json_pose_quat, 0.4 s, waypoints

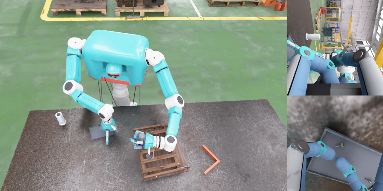R 469 57 24, -1 -1 -100, 17 -99 0, 5, tips 0 -9 111, 95 0 110, 0 10 111, -96 0 109. L 586 224 192, 10 -99 2, 72 9 69, 0, tips 0 -1 113, 6 0 76, 0 -10 76, -8 0 76. Base. Camera 1047 340 1105, -65 -8 -76, -18 98 4
{"right": {"position": [0.469, 0.057, 0.024], "rotation": [0.003, 0.996, 0.084, -0.003], "gripper": 0.005, "thumb": [0.000, -0.009, 0.111], "index": [0.095, 0.000, 0.110], "middle": [0.000, 0.010, 0.111], "ring": [-0.096, 0.000, 0.109]}, "left": {"position": [0.586, 0.224, 0.192], "rotation": [0.670, 0.629, 0.309, -0.248], "gripper": 0.000, "thumb": [0.000, -0.001, 0.113], "index": [0.006, 0.000, 0.076], "middle": [0.000, -0.010, 0.076], "ring": [-0.008, 0.000, 0.076]}, "base": [0.000, 0.000, 0.000]}

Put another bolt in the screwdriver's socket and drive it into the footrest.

{"right": {"index": [0.097, 0.000, 0.108]}, "left": {"position": [0.585, 0.222, 0.191], "rotation": [0.666, 0.632, 0.309, -0.246], "thumb": [0.003, -0.001, 0.112], "index": [0.022, -0.002, 0.018], "middle": [0.004, -0.022, 0.017], "ring": [-0.022, -0.004, 0.017]}}
